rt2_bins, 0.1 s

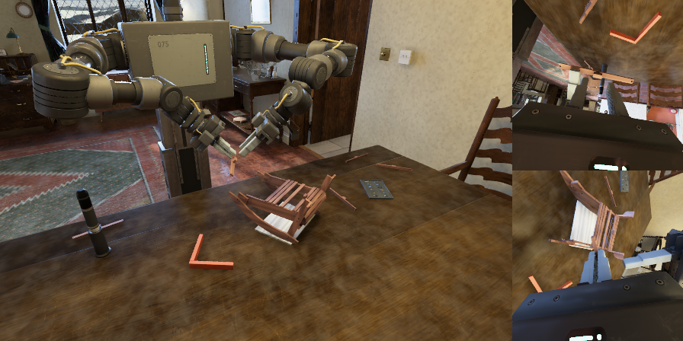R 393 50 278, 30 64 -71, 30 64 71, 4. L 456 69 311, -30 -64 -70, 90 -43 0, 34. Base. Camera 1181 -246 657, -79 39 -47, 45 89 -2

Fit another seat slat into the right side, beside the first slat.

0 128 128 128 128 128 128 255 127 125 125 128 128 128 177 128 128 128
